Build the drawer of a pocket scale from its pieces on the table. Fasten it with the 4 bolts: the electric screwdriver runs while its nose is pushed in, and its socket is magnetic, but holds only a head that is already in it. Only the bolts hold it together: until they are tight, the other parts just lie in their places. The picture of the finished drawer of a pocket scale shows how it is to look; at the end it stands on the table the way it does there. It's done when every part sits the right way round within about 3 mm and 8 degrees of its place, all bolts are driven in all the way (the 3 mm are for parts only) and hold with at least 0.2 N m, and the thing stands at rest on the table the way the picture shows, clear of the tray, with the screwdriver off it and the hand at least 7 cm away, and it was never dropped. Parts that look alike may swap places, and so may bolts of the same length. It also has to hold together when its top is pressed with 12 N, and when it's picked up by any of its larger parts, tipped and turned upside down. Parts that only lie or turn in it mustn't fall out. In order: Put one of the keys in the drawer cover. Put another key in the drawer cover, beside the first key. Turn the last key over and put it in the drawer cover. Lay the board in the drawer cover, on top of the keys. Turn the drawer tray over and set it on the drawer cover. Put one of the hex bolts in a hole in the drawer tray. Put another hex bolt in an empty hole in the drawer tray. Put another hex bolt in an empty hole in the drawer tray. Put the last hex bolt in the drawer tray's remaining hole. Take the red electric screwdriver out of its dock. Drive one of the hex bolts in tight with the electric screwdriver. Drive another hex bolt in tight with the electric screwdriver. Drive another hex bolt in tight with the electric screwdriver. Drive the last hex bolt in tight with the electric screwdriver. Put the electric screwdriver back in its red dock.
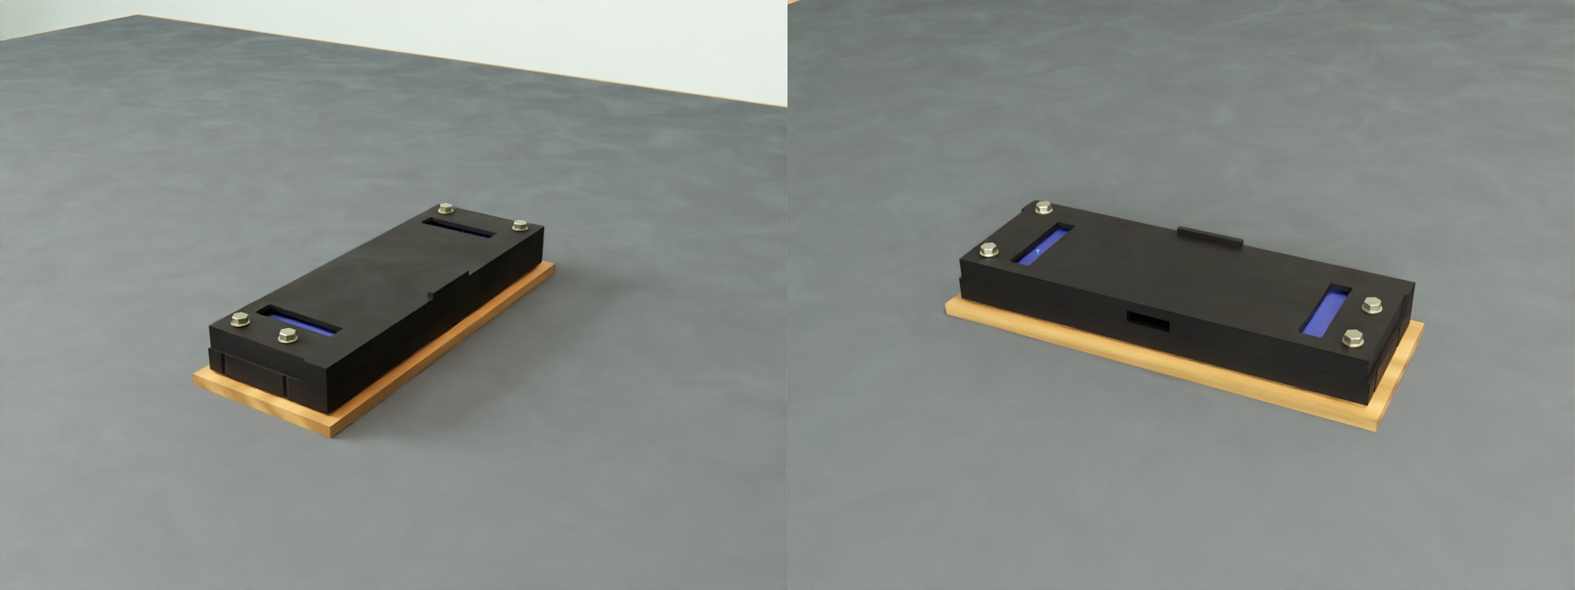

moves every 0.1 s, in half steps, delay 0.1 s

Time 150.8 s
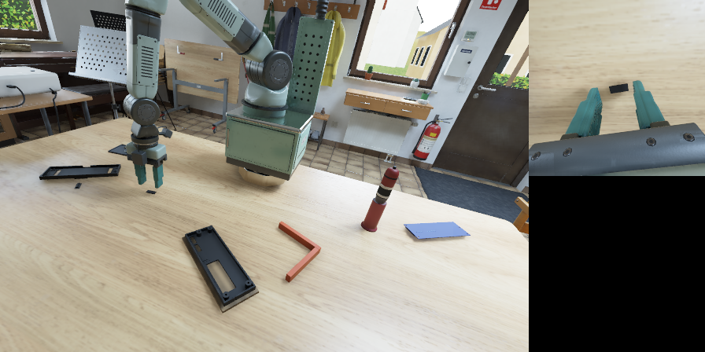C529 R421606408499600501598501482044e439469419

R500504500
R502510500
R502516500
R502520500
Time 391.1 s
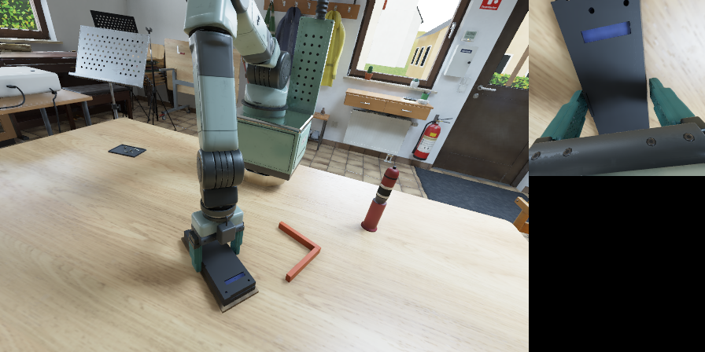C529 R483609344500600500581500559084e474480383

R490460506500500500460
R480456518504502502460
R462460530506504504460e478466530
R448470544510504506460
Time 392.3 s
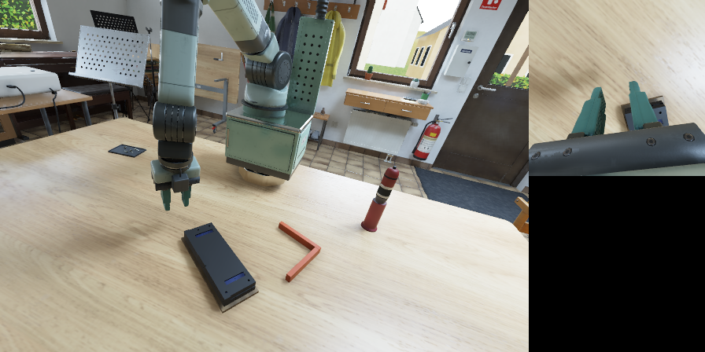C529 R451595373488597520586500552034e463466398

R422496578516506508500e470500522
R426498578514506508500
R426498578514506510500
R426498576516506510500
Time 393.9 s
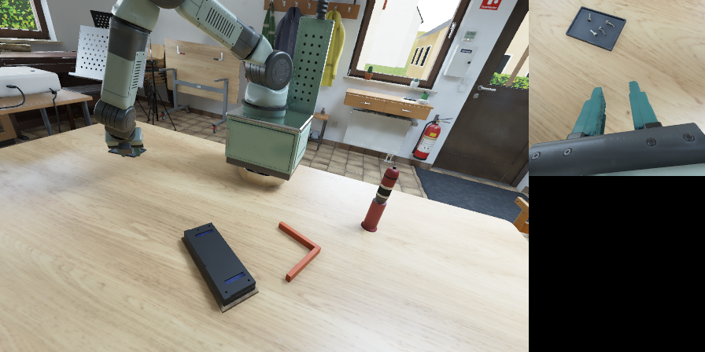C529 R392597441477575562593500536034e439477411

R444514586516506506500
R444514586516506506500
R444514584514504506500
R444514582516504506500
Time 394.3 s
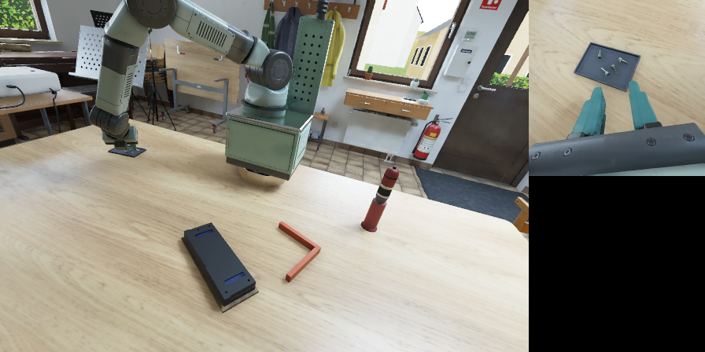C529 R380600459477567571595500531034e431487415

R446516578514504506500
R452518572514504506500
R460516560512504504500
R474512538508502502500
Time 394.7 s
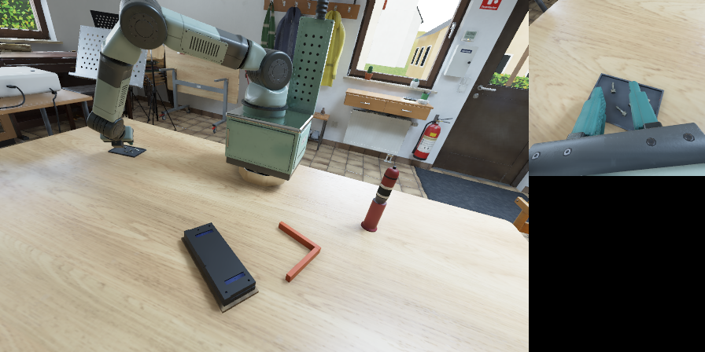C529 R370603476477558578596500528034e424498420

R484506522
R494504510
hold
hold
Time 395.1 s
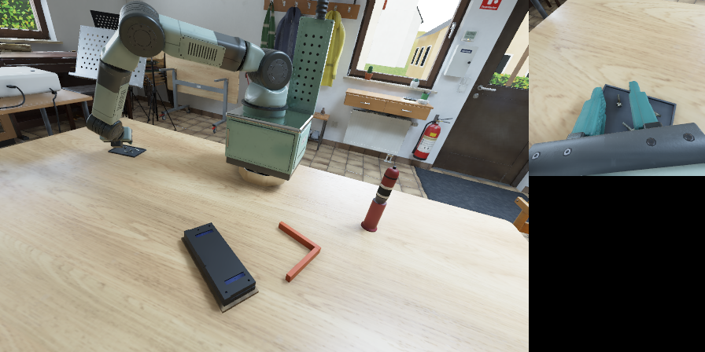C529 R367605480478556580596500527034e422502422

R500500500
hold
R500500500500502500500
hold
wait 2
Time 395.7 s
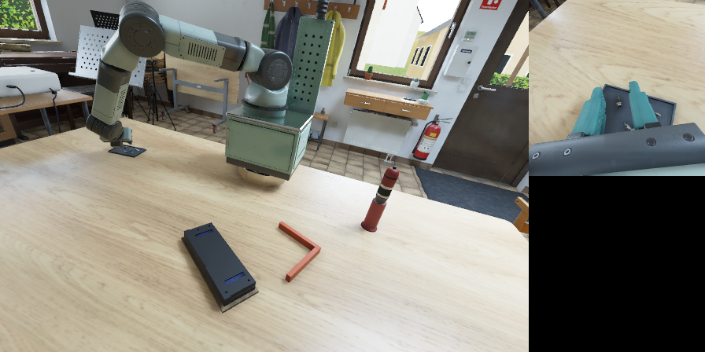C529 R367605480478556580596500527034e422503422

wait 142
R500500500500500500480
R500502500
R498504500
R498512500
R498518502
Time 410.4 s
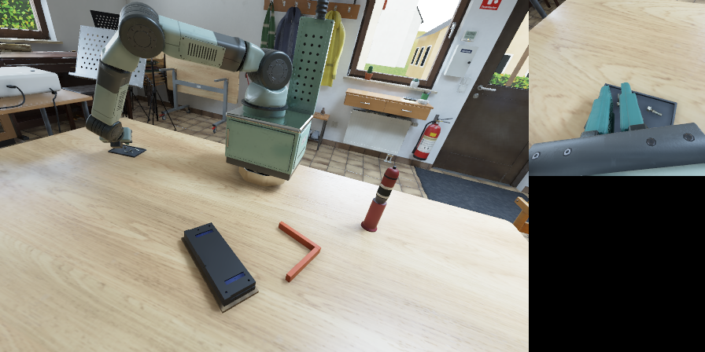C529 R366605480478556580596500527014e422503423

R500520502
R498516502
R500514500
R500510500e496506506
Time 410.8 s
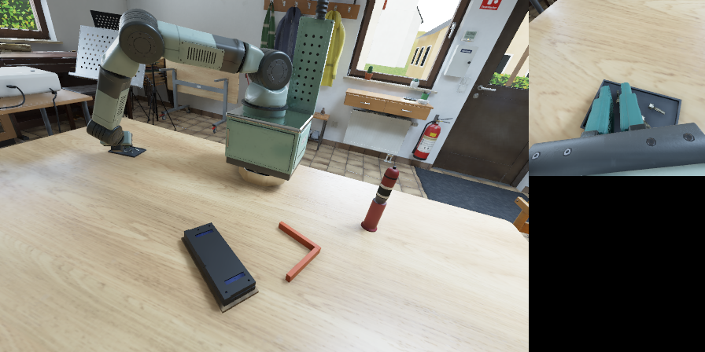C529 R366609480478556580596500527014e421506423

hold
hold
hold
R500500500500500500486
hold
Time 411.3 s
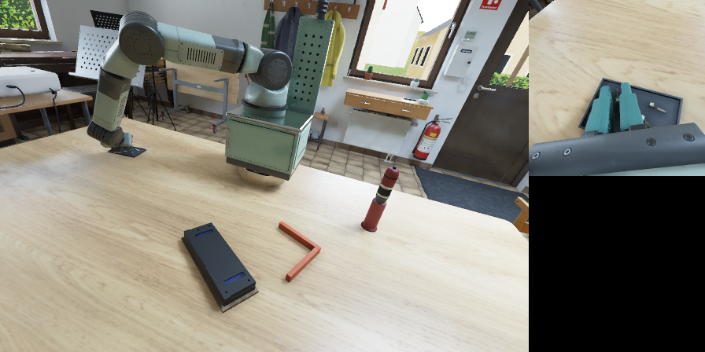C529 R366610480478556580596500527014e420507424

hold
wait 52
R500498500
R500492500
R500482500
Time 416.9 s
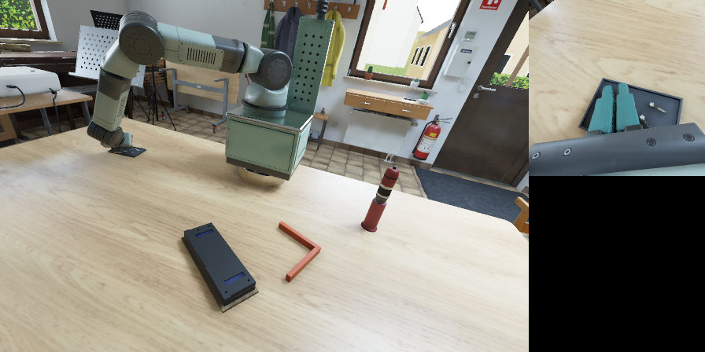C529 R366610480478556580596500527008e420507424

R500468500
R504460492498502500500
R512458480494508498500
R524464462490516498500
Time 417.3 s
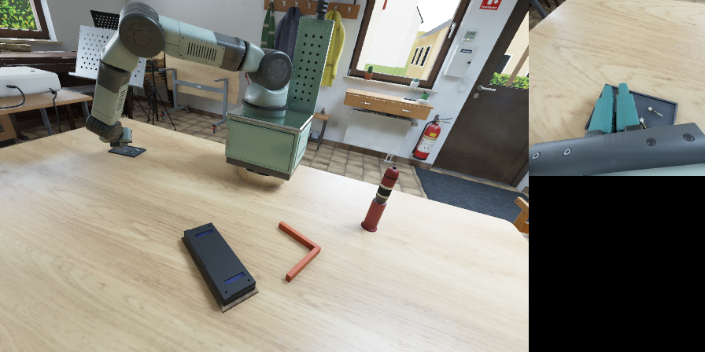C529 R367604479478556580596500526008e422502423

R538474444484524498500
R550484428480530496500
R556488418476534496500
R558490410474536498500
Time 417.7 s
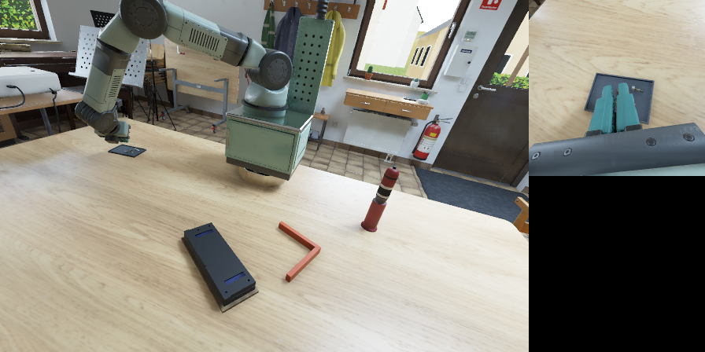C529 R374598469491565576599501511008e424492425

R559494404472536500500
R561498404474536502500
R565500404474538504500
R567500406474538504500
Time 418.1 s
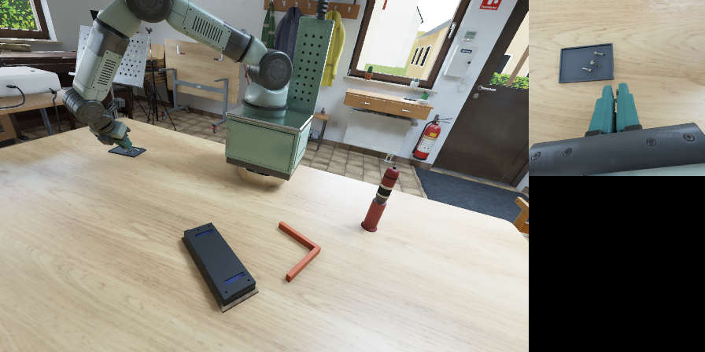C529 R386597450508578562599501487008e426484425

R566496410474536506500
R566494410474536508500
R566494412474538510500
R564494416476538512500e522460504
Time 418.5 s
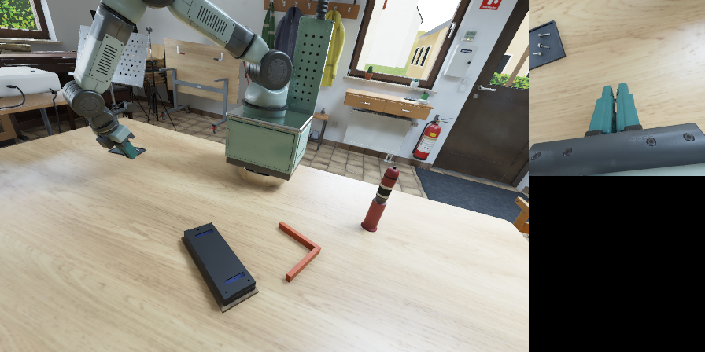C529 R400596430518588544592501461008e430477425

R566494416476538514500
R566496418478536514500
R566498420478536516500
R568498420480536518500
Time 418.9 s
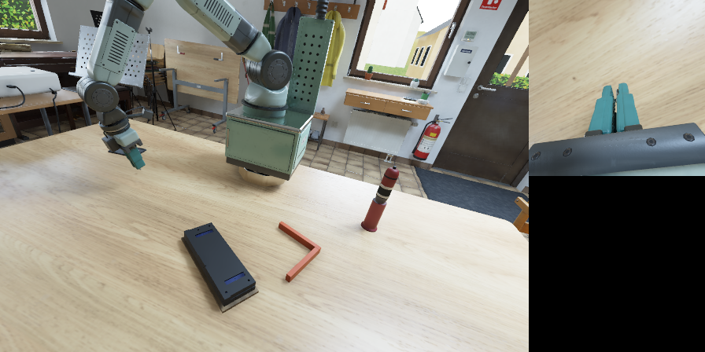C529 R413595413518596524578501438008e436469424

R570496422482536518500
R570498428484534518500
R572500428484536520500
R570502432484536522500
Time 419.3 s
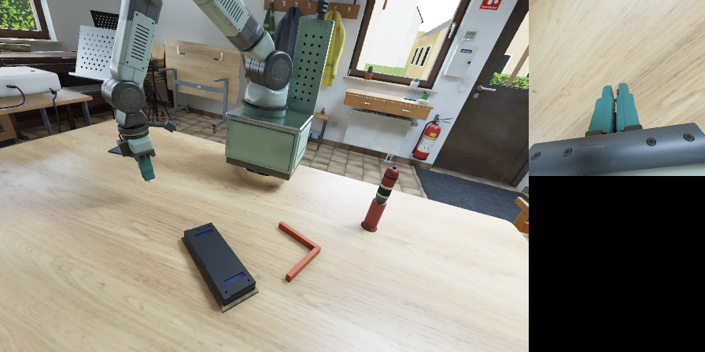C529 R427594397508599508560501420008e447462416

R574502434486536524500
R572500438488534524500
R576498436490536524500
R572498440492536524500
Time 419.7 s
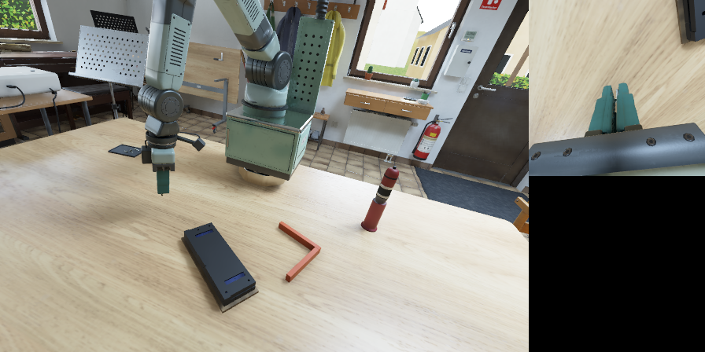C529 R443595383492600497537501407008e466459402

R574500444494536526500
R574502452496536526500
R574504452498536528500
R570508454500534526500
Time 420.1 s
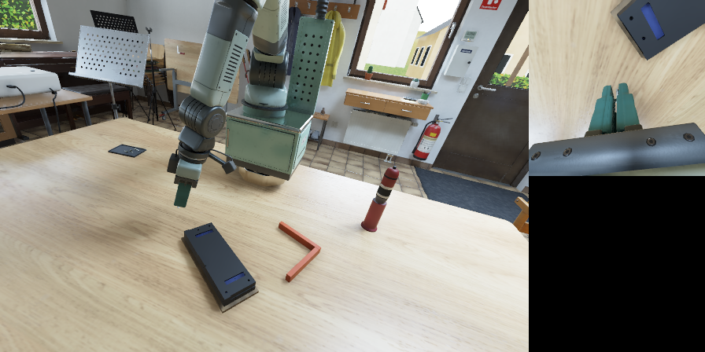C529 R457595371474597498511501401008e499462388

R558514462500526522500
R542520472500520516500
R524524484
R512522494500504504500
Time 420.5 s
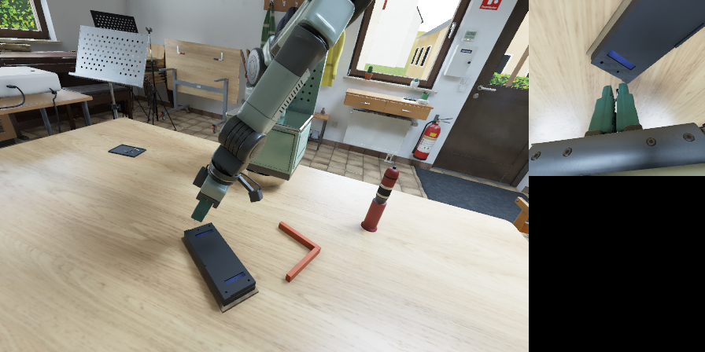C529 R469597363459591504490501400008e532476384

R506518498
R504510498
R500504500
hold
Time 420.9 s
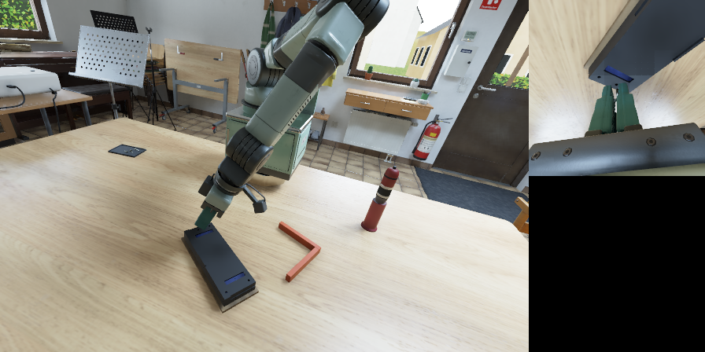C529 R471601362458590505488500401008e536481383

hold
hold
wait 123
R500504500
R498506500
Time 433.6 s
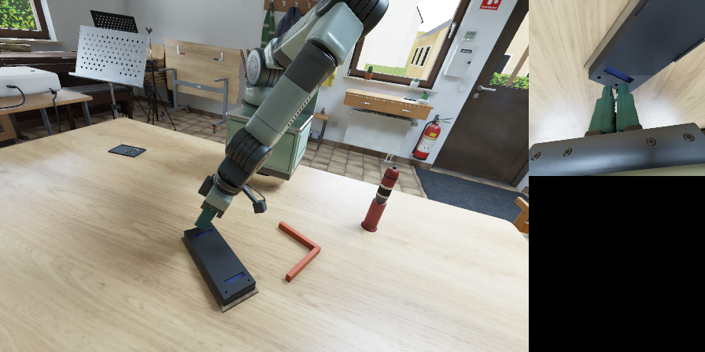C529 R471601362458590505488500401008e535481383

R498508500498500500500
R500508500
hold
hold
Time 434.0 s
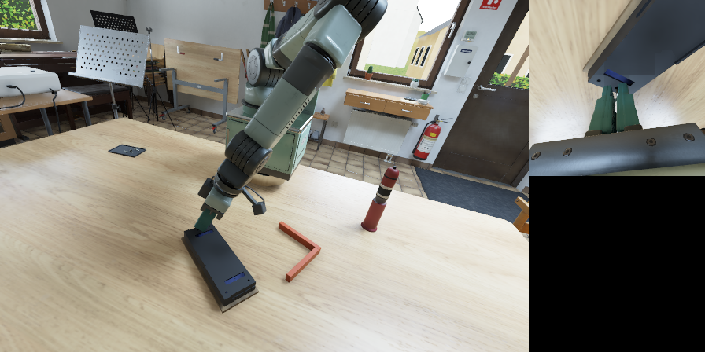C529 R471603362458591504488500401008e535482383

hold
hold
R500500500500500502500
hold
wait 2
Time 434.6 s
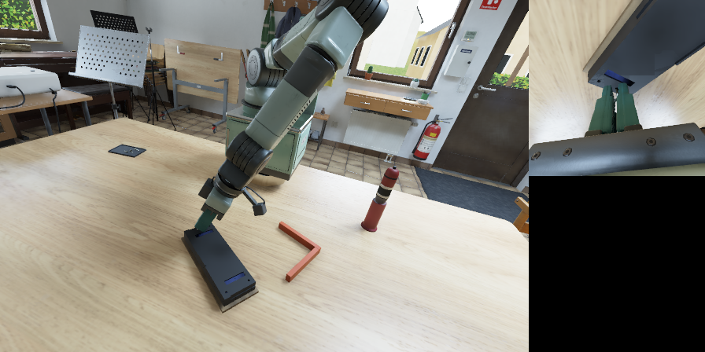C529 R471603362457590504488499401008e535482383

hold
hold
R502500500
hold
R502500500502500500500
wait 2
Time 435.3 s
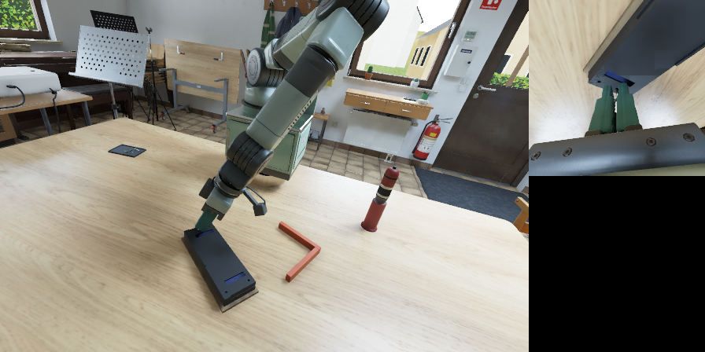C529 R471603362457590505488500401008e536482383

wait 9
R498500500
hold
R500500500
hold
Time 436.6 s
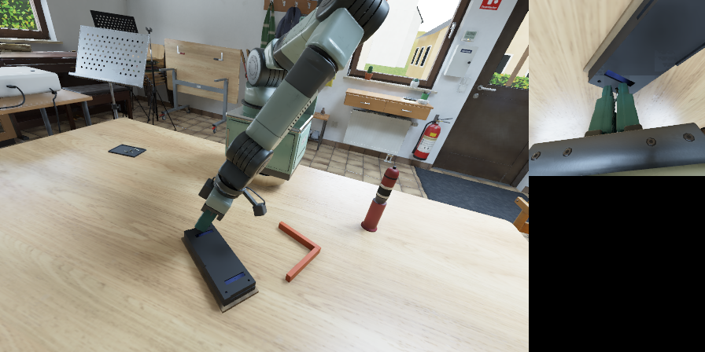C529 R471603362457590505488500401008e536483383

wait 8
R500504500
R500506500
R498506500
R498504500
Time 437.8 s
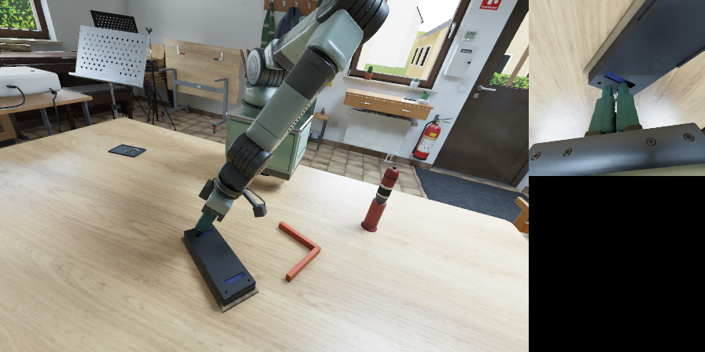C529 R471603362457590505488500401008e536483382

R500504500
R500504500
hold
hold
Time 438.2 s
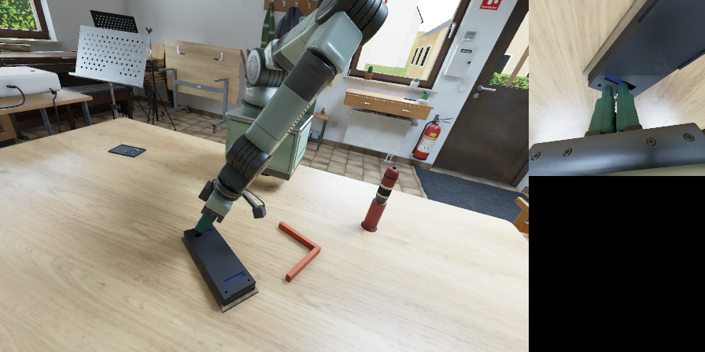C529 R471604362457590505488500401008e536484382

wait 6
R500500500500500500515
R500502500500500500506
hold
R500500500
hold
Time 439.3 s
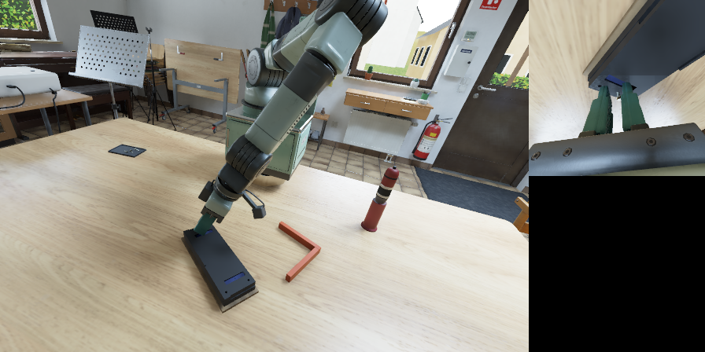C529 R471605362457590505488500401014e535484382

hold
hold
hold
hold
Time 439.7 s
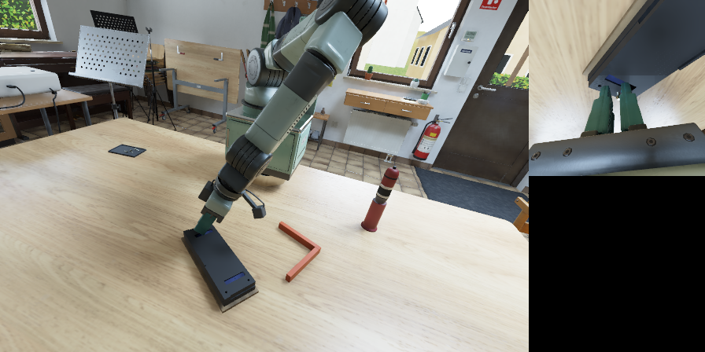C529 R471604362457590505488500401014e535484382

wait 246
R500494500
R500486500
R500474500
R496466502500500498522
R486462510500502496500
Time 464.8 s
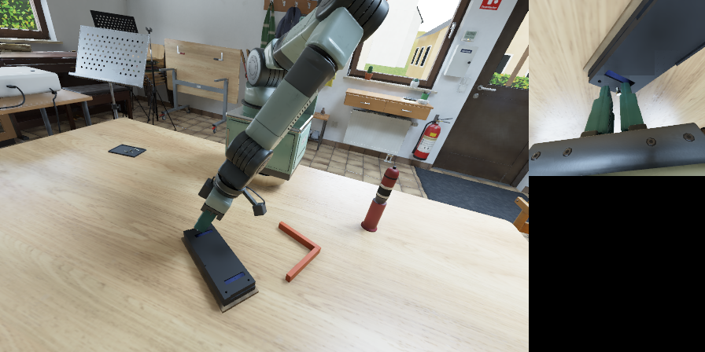C529 R471602362457590505488500401014e536482383

R470462518500502492500
R452472532498504486500
R436482546498504480500
R428492554498504478500
